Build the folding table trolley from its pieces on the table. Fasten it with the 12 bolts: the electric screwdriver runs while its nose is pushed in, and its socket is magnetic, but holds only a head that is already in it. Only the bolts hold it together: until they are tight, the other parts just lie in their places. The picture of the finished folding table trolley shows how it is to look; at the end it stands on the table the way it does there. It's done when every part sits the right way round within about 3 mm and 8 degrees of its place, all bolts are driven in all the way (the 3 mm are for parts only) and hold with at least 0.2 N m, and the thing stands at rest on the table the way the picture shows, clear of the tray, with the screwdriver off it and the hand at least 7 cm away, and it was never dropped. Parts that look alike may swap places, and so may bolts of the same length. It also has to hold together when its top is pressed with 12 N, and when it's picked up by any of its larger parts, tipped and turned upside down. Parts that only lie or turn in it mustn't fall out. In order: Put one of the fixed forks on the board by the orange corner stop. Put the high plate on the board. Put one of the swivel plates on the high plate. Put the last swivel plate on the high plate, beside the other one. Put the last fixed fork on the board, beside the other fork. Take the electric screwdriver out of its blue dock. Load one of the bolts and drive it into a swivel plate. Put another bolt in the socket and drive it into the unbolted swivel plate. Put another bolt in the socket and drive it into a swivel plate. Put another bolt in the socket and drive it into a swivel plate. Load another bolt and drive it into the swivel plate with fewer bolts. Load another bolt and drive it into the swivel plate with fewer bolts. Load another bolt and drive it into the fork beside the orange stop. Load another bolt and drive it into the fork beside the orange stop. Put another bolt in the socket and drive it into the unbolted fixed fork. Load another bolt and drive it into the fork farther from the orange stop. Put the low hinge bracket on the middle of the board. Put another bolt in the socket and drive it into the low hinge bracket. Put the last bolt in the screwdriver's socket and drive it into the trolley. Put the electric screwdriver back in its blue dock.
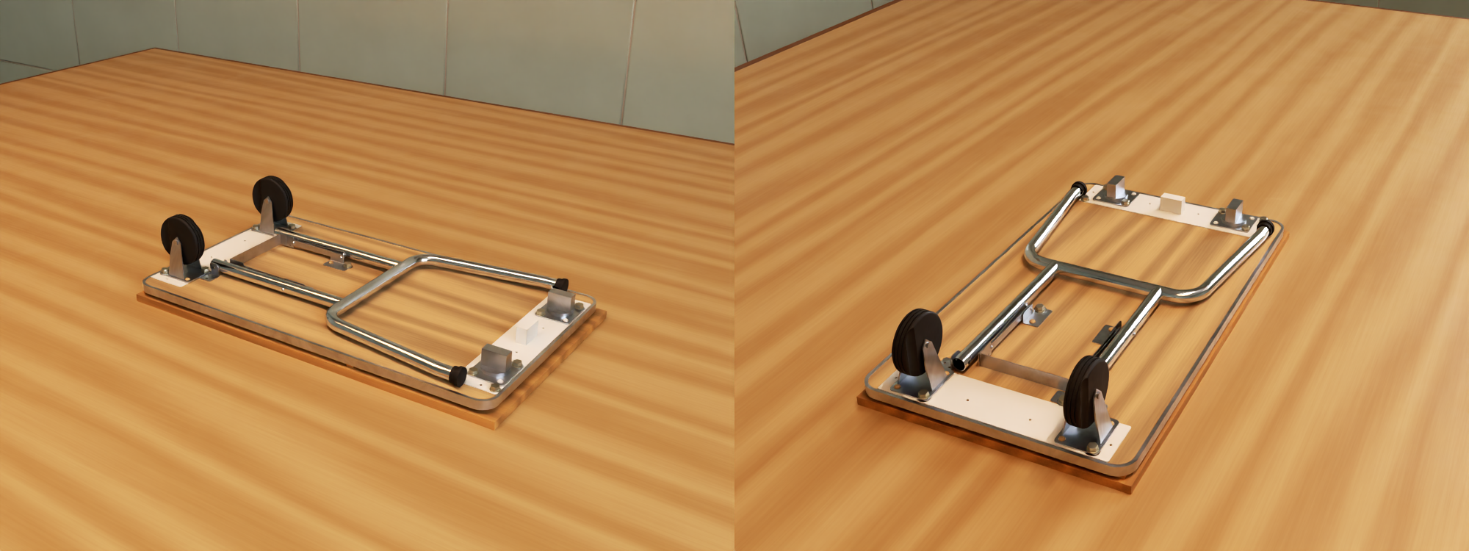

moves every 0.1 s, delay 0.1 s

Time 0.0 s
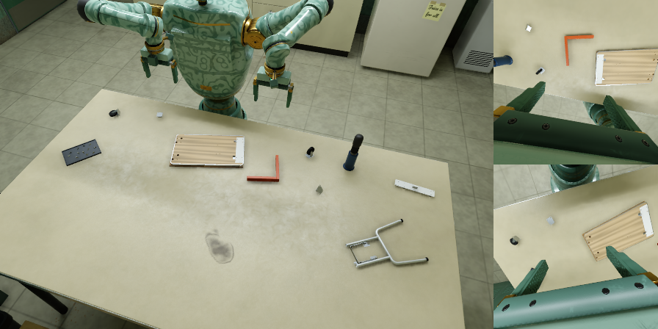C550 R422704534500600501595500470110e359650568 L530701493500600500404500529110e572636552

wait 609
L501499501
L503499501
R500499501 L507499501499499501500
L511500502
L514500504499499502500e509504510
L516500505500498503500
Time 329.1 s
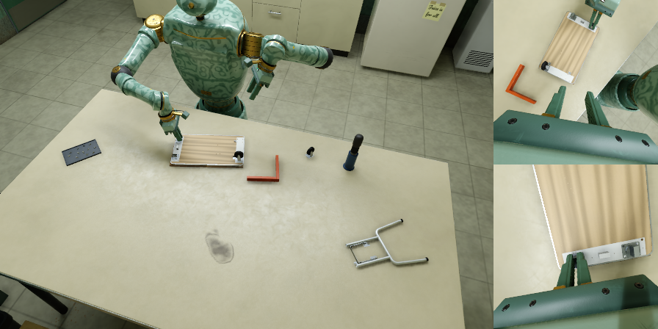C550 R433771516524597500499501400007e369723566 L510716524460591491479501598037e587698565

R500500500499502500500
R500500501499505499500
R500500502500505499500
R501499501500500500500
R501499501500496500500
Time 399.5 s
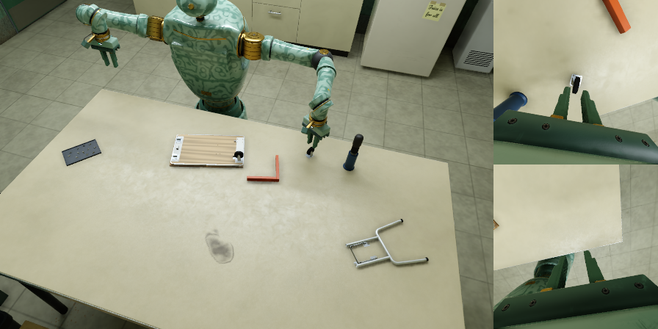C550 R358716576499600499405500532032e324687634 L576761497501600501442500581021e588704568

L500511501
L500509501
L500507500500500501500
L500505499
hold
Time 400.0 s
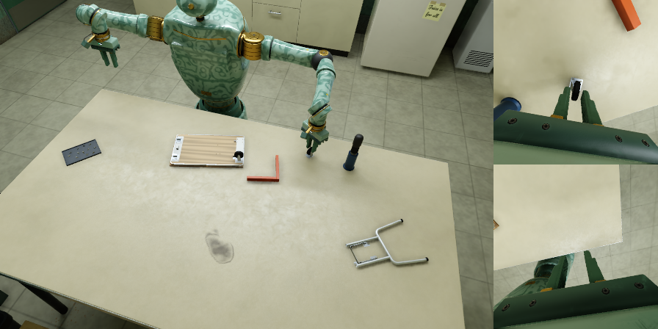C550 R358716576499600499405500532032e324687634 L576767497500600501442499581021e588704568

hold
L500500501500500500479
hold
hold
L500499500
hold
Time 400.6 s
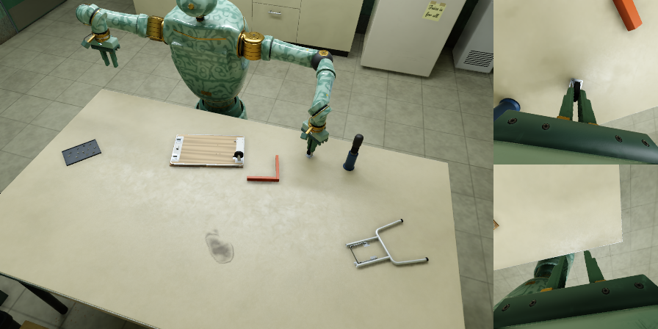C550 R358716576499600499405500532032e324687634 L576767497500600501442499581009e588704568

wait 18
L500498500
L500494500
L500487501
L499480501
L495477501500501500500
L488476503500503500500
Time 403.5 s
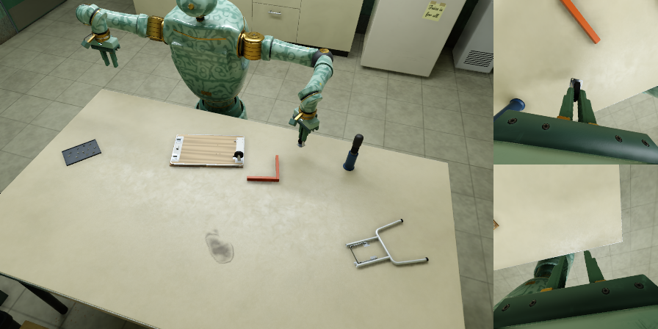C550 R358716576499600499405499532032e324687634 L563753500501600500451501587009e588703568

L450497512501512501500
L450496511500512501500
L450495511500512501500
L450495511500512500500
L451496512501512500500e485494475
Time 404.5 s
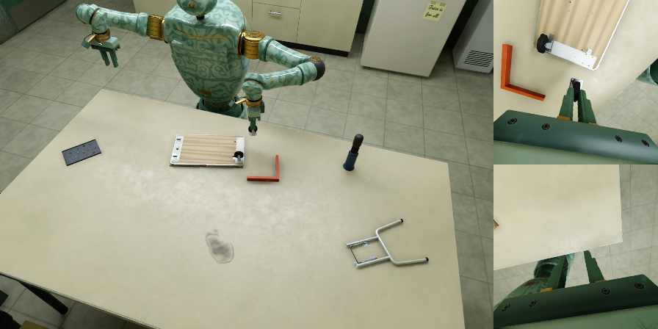C550 R358716576499600499405499532032e324686634 L511749513502600499492501600009e575700546

R501499501 L477510507500506501500
L486516504500504501500
L494519503
L499517502
L501512502500500500500
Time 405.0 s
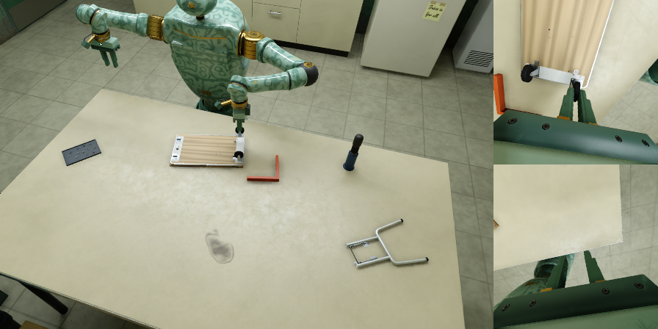C550 R358716576499600499405500532032e324686634 L499755516501600499502501600009e568701539

L500506501
L500502500
hold
hold
hold
hold
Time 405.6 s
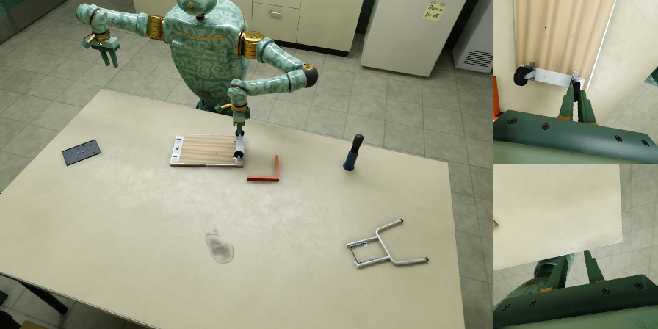C550 R358716576499600499405500532032e324686634 L499759516501600500502500600009e568703539

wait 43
L500500501
L500501501
L499502501500500501500
L499502500
L500502500
L500503501
L500505501
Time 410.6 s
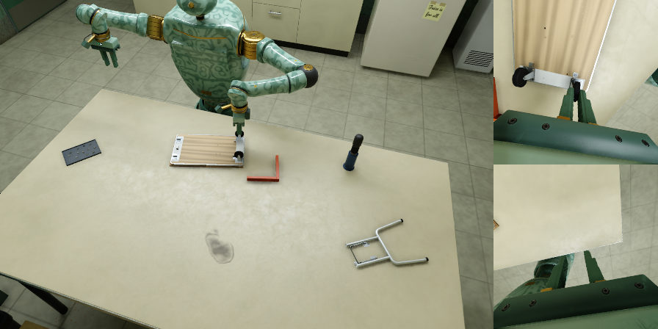C550 R358716576499600499405500532032e324686634 L499760516500600500502500600009e568704539

L500505500
L500505500
L500505500
L501504500
L501503500
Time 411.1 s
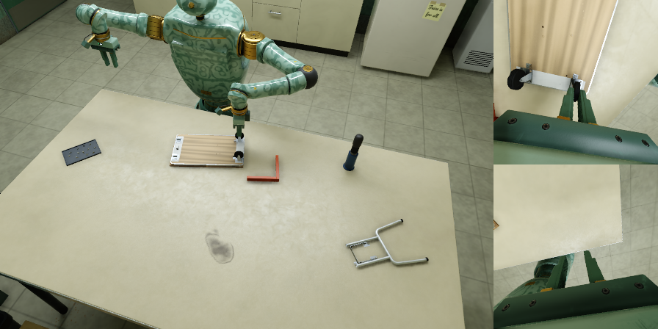C550 R358716576499600499405500532032e324686634 L499763516500600500502500600009e568705539

L501503500
L501504500
L500500500
L501500500
hold
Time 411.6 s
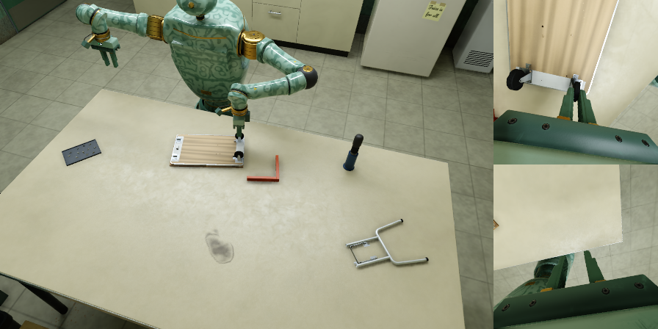C550 R358716576499600499405500532032e324686634 L499763516500600500502500600009e568705539

hold
hold
hold
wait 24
L500499501499500500500
hold
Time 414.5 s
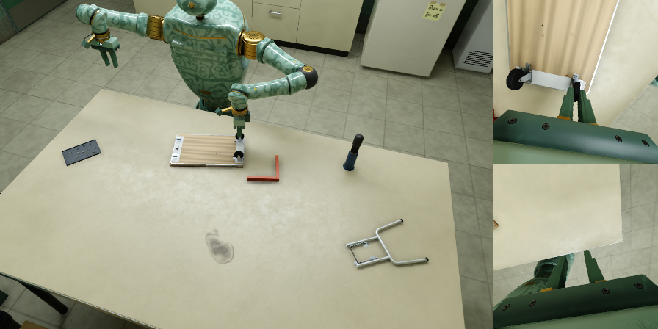C550 R358716576499600499405500532032e324686634 L499763516500600499502501600009e568705539

L501500500
L501501500
L501501501
L501502501
hold
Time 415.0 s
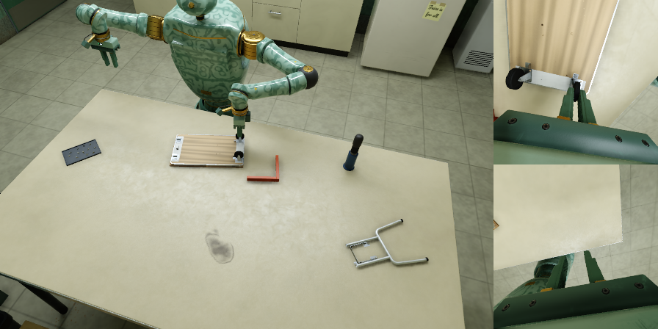C550 R358716576499600499405500532032e324686634 L500763516500600499502501600009e569705539

L500502500
hold
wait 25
L500502501500500500524
hold
hold
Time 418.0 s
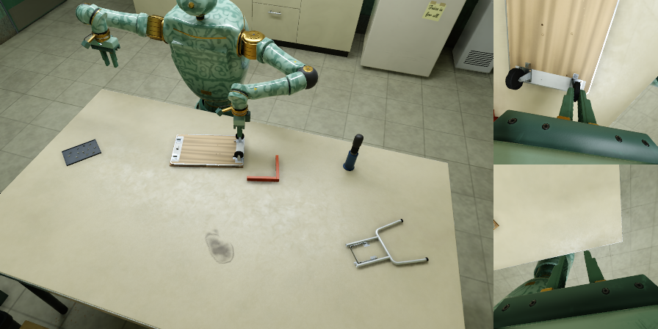C550 R358716576499600499405500532032e324686634 L500764516501600499502501600018e568705539

hold
hold
hold
L501500500
hold
hold
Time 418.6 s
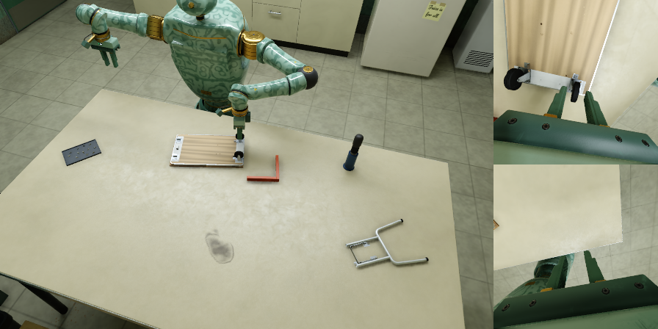C550 R358716576499600499405500532032e324686634 L500764516500600499502501600033e568706539

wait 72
L500499500
L500497500
L500494501
L501487500
L501481499
L500473499
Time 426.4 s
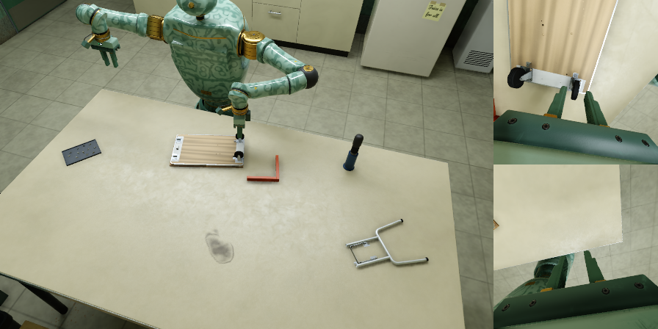C550 R358716576499600499405500532032e324686634 L500761516500600499502501600033e569704539

L500467500
L500466500
L499470501
L499479501
L499487500
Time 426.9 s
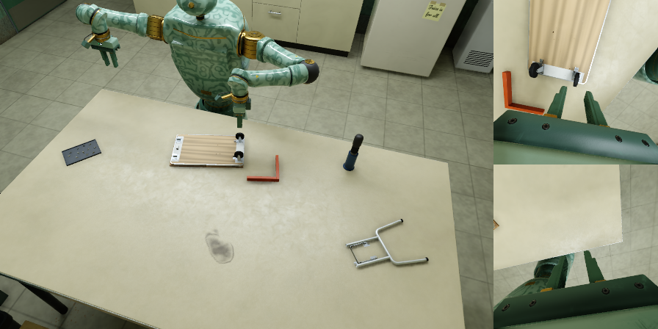C550 R358716576499600499405500532032e324686634 L500745516500600499502501600033e568698539

L500494500
hold
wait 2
L500500501
R500495501 L501498502499500500500
R501487502 L501490503e501491503
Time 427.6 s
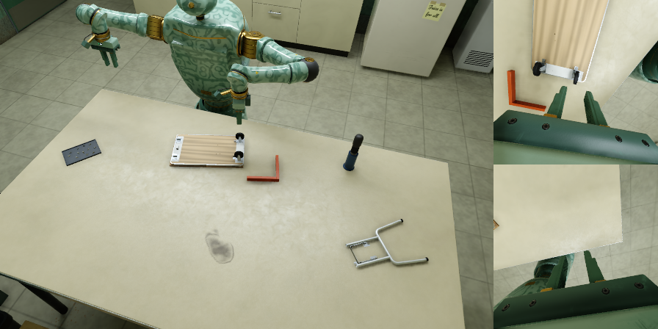C550 R358716576499600499405500532032e324686634 L499742516500600499502501600033e568696539

R501479502499500500500 L501480502e499482505
R501475502e501484499 L500473502e498476506
R500475502e501484497 L500474501e498475506
R499479499 L500479499e497479505
R500484498 L500485499
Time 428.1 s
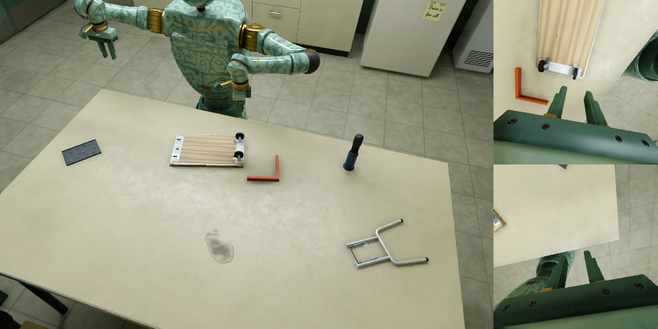C550 R358705577499600498405500532032e325679634 L500732517500600498502502600033e568687541

R500494499501500500500 L500493500
hold
L499499499
L500499501500500500500
hold
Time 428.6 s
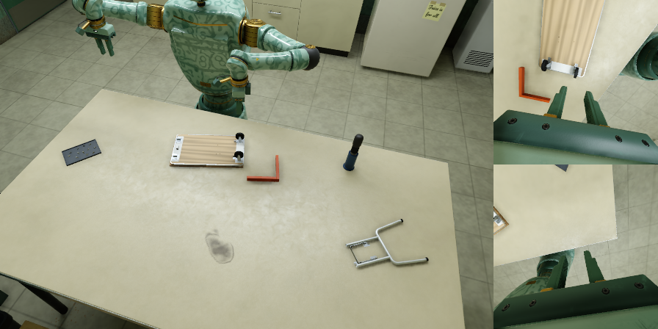C550 R358702576499600499405500532032e325675634 L499728516501600498502502600033e567684542

hold
B500501500
B500507500
B500516501
B500526501
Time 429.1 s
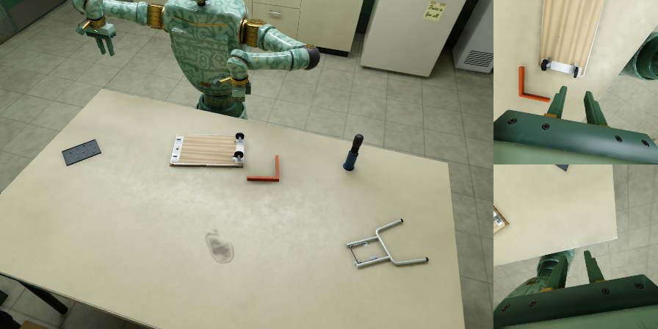C550 R358702576500600499405500532032e327675633 L500728516501600498502502600033e568684541

B500535501
B500543501
B500549502
B501554502
B501559502
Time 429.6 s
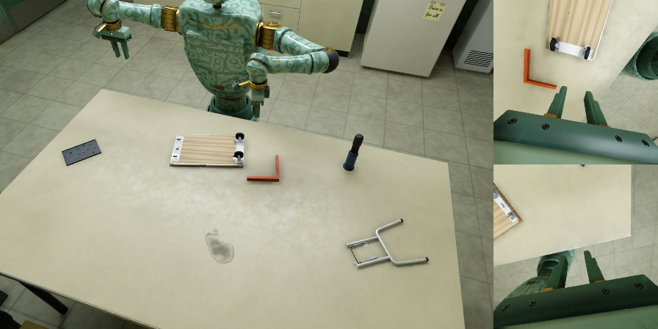C550 R378701569500600499405500531032e345675626 L520728510501600498502502600033e587683535

B500561503
B500561503
B500560502
B500558502
B500553502
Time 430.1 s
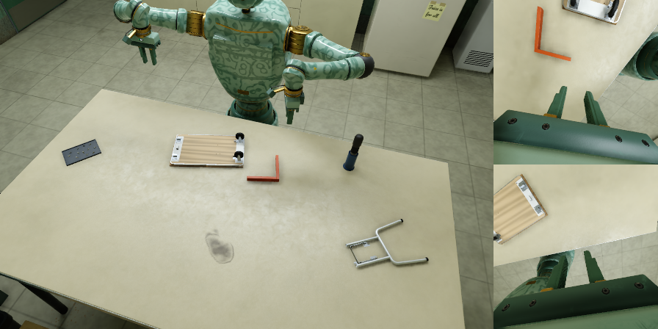C550 R410701558499600499405500531032e376675615 L552728500501600498501502600033e619683526

B501548502
B501540502
B500533501
B500523501
B500513500
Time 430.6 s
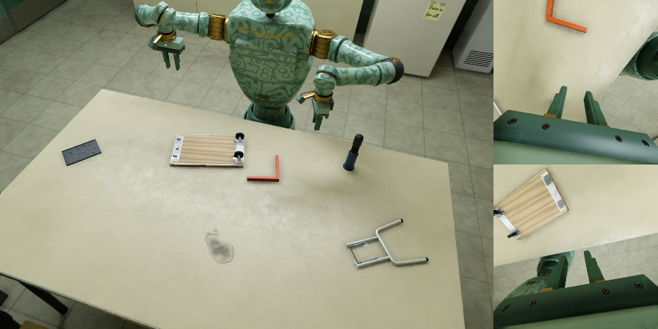C550 R433701549499600499405499530032e399675607 L576728492500600499500501600033e643684520

hold
hold
hold
hold
hold
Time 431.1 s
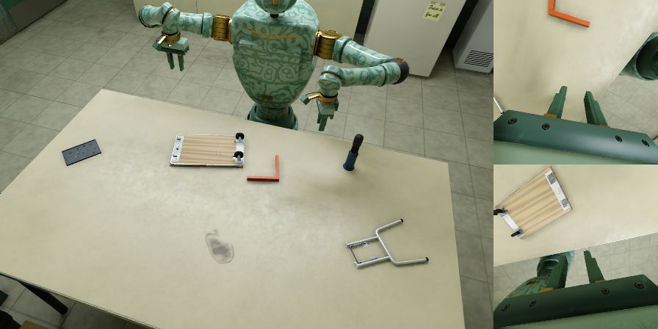C550 R436701549499600499405500530032e403675606 L579728492501600499500501600033e646684518

hold
hold
hold
hold
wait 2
L500500500500500500504
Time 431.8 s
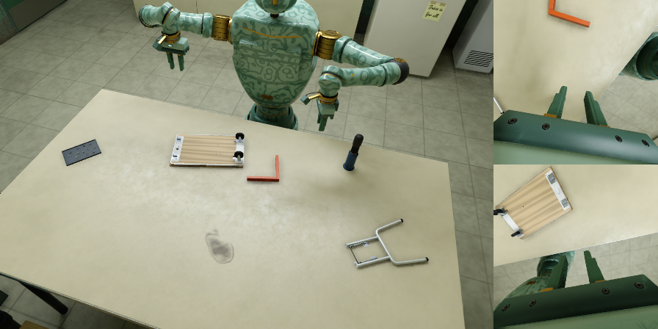C550 R436701548499600499405500530032e403675606 L579728492501600499500501600033e646684519

L504499499
L509499498500499500500
L517499496500497500500
L526499493500496500507
L534498490500496500500
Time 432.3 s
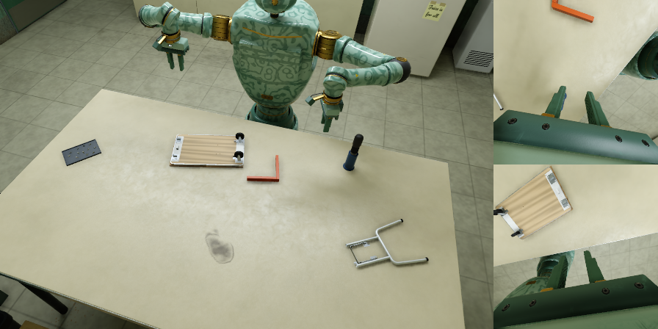C550 R436701548499600499405500530032e403675606 L584728490501600499497501600044e648684521

L540496489501495500506
L544496489501494500500
L545496489500494499504
L541496490500495499500
L533496492500496500500
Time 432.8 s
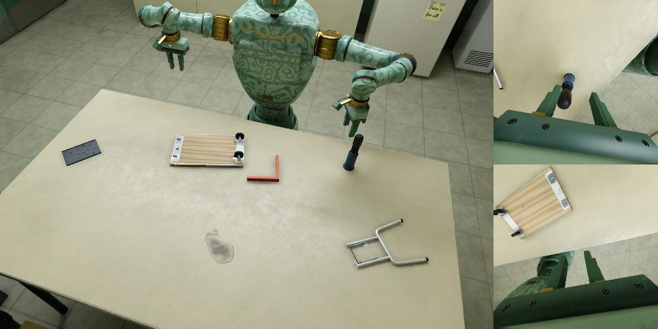C550 R436701548499600499405500530032e403675606 L607726484501600500487500599054e658686531

L524497494500497500500
L516498496500498499500
L508499498500499499500
L503499500500499499505
hold
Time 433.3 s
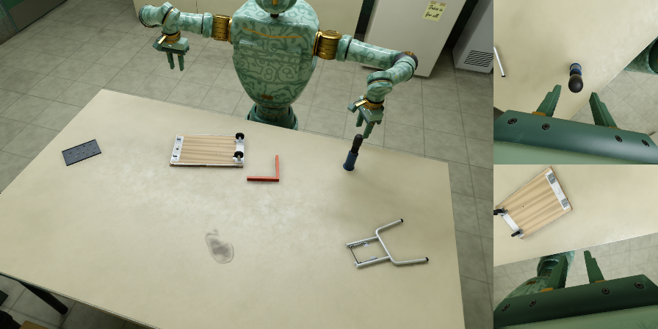C550 R436701548499600499405500530032e403675606 L616725482501600500483500599054e661687536

L500500501500500500497
L500500500
hold
hold
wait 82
L500502500
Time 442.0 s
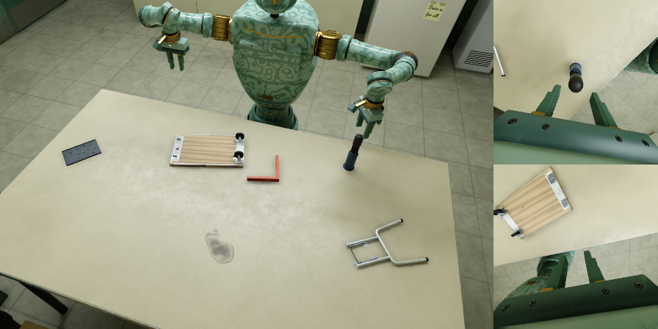C550 R436701548499600499405500530032e403675606 L616725482501600500483500599055e661687536

L500506500
L500513500
L500519500
L500524500499500500500
L499525500
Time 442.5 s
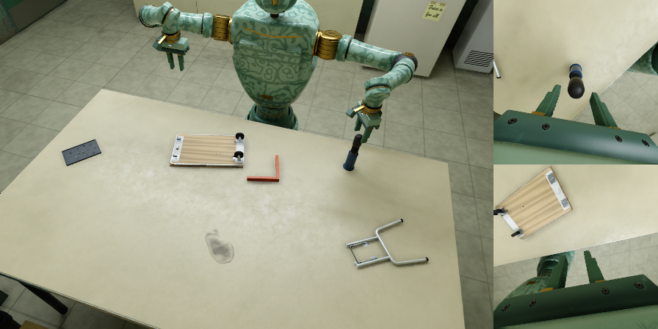C550 R436701548499600499405500530032e403675606 L616732481501600500483500599055e661688536

L499522500
L499517500
L499514501
L499512501
L500508501
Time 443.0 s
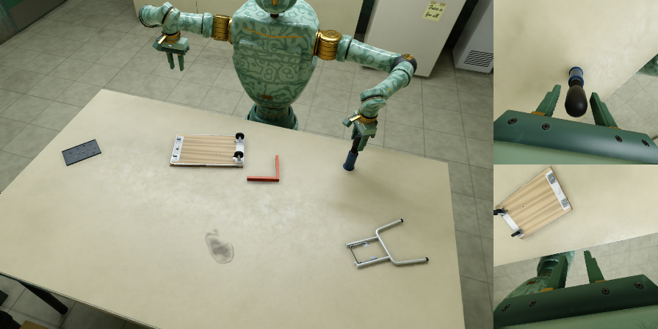C550 R436701548499600499405500530032e403675606 L616743481501600500483500599055e662690537

L501504501
L501502501
hold
hold
L500499500500500500460
L500499500500500500460
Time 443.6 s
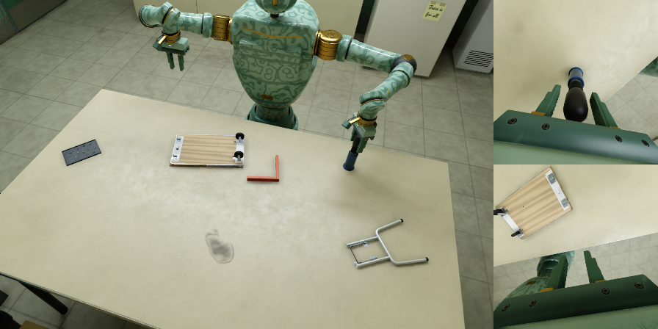C550 R436701548499600499405500530032e403675606 L616745481501600500483501599055e662691537

L500499500500500500460
L500500500500500500490
L500500500500500500490
L500500500500500500490
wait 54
L500499500
L500497500
L500494499
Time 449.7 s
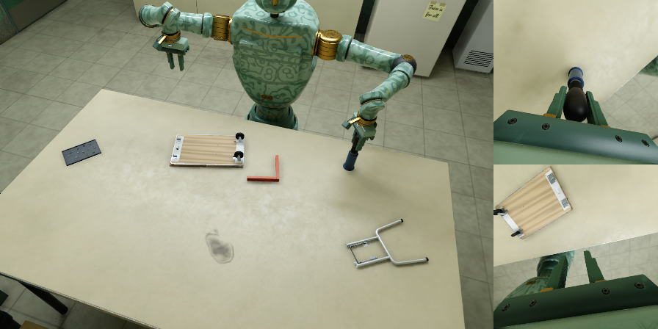C550 R436701548499600499405500530032e403675606 L616745481501600500483500599034e662691537

L500489500
L500483501
L500476501
L500471501
L500467501
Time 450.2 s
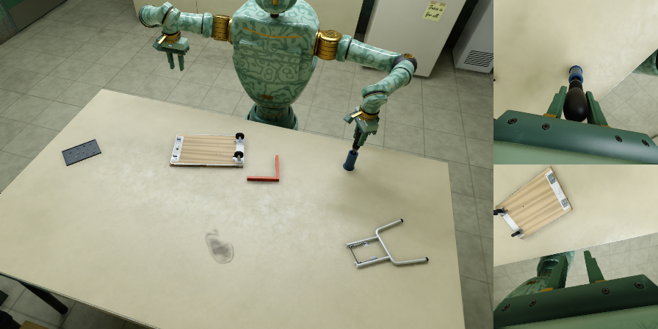C550 R436701548499600499405500530032e403675606 L616736481501600500483500599034e662690537

L500464501
L499465500
L499467500
L499469500
L500471501
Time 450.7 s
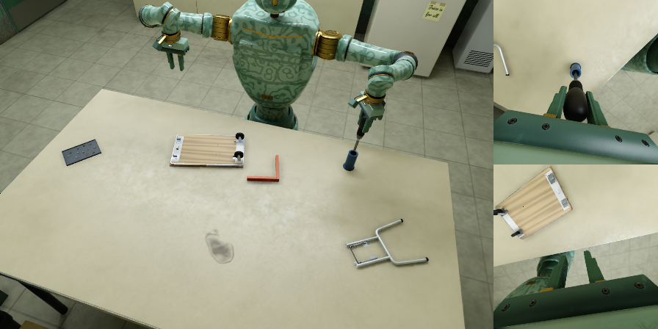C550 R436701548499600499405500530032e403675606 L616718481501600500483500599034e660686534

L500473501
L500476501
L500481500e498488499
L500487499
L500492500
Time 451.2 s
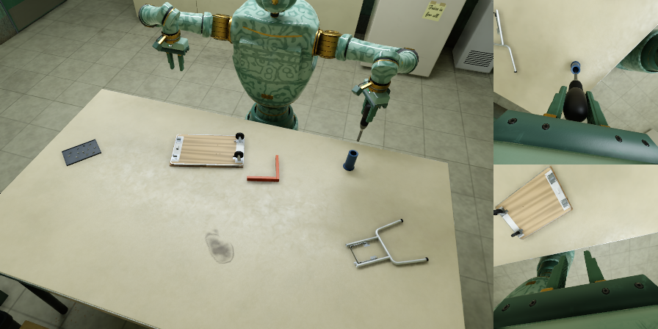C550 R436701548499600499405500530032e403674606 L616706481501600500483500599034e658681532

hold
hold
hold
hold
B500497501
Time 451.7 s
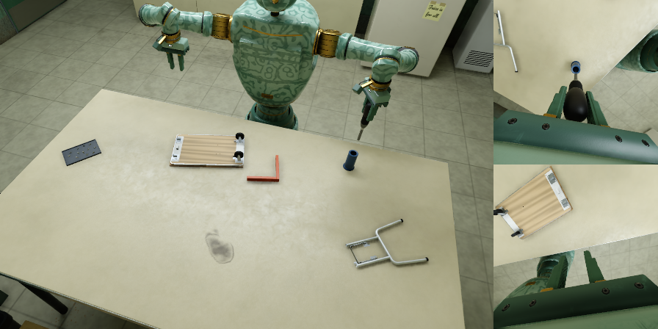C550 R436701548499600499405500530032e403674606 L616705481501600500483500599034e658679532

B502489505
B504479510
B505469514
B507459518
B508450522
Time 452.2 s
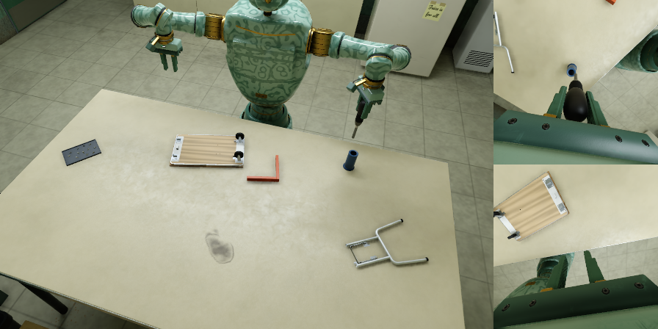C550 R428701546499600499404499527032e394674604 L610705485501600500480500598034e651679536

B509444525
B511439527
B512436528
B512433530
B511435529
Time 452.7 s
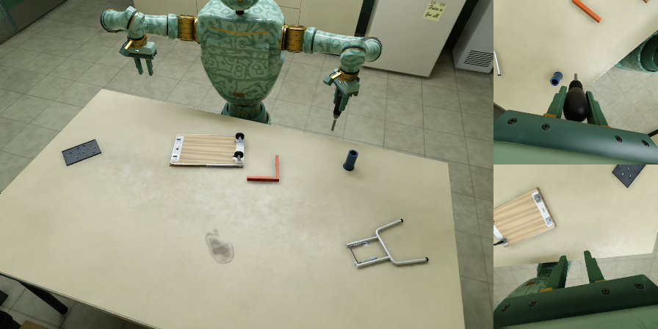C550 R403701538499600499401500517032e365674593 L590705495501600500470500595034e627679550

L501499501 B511437528
B510442526
B509446524
B508455520
B506463516
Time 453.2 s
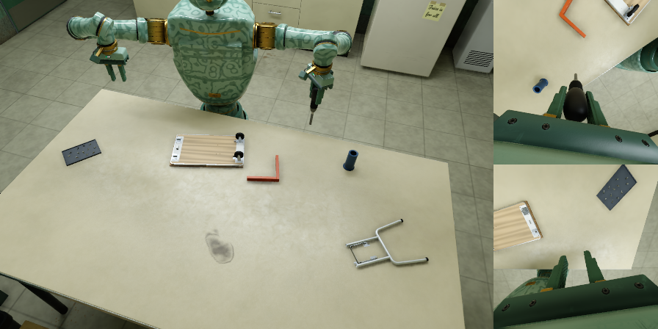C550 R380702528500600499400500507032e336674578 L570705504501600500461500592034e601679562

B504473512
B503483507
hold
hold
hold
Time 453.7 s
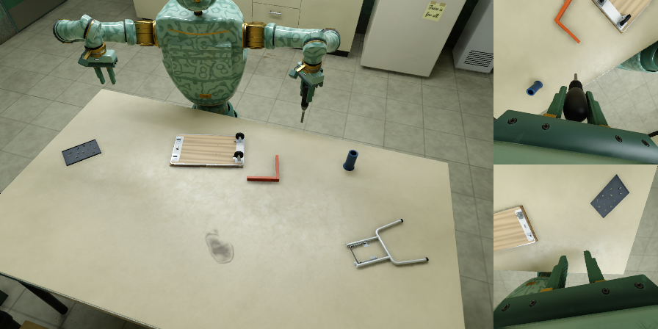C550 R372702524500600499400500504032e325674572 L563705506501600500458500591034e591679566

hold
hold
hold
hold
hold
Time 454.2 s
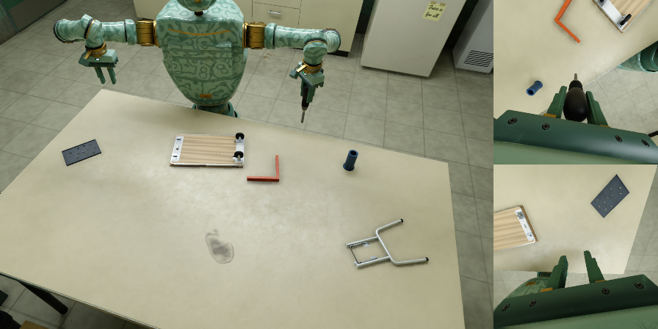C550 R373701524500600499400500504032e325674572 L563705506501600500458500591034e591679566

hold
hold
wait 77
R499500500500500500503
R497503500500498500500
R493507498500495500489
